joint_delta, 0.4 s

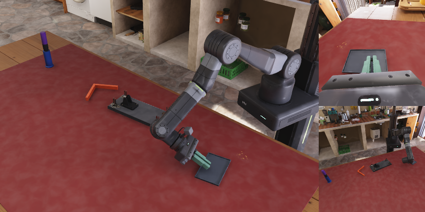R joints -7 71 54 46 94 44, 574 176 39, -53 66 -53, 78 63 0, 6. Torso joints 438. Base. Camera 1177 883 971, -40 -71 -59, -87 49 0

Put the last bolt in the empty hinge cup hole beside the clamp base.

R506468514493507503494 B500500500
